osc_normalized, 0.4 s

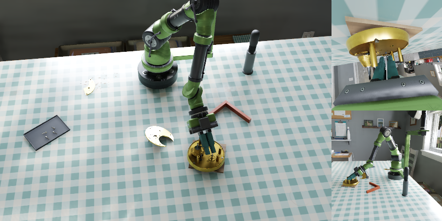R 449 140 815, 82 19 -54, -21 98 2, 10. Camera 1229 -98 1974, -64 7 -76, 11 99 0

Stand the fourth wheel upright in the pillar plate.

[-0.112, -0.022, 0.068, 0.000, 0.000, 0.000, 0.79]
